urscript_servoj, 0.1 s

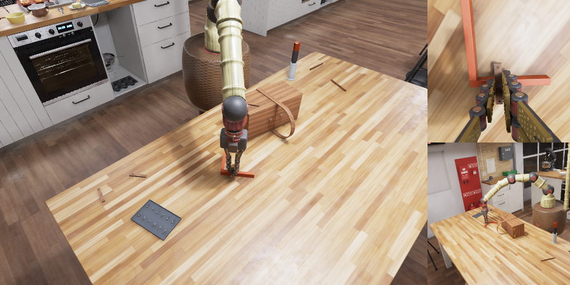R joints 40 46 33 50 0 51 11, 597 -475 801, -1 1 -100, 78 63 0, 10. Torso joints 225. Base. Camera 1090 -1007 1587, -55 49 -67, 68 73 -2
servoj([0.6999, 0.8078, 0.5737, 0.8738, 0.0018, 0.8851, 0.1875])
rq_move(235)
set_torso([0.225])
set_base([0.000, 0.000, 0.0000])

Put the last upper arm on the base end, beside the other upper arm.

servoj([0.6992, 0.7880, 0.5747, 0.8858, 0.0020, 0.8925, 0.1968])
rq_move(254)
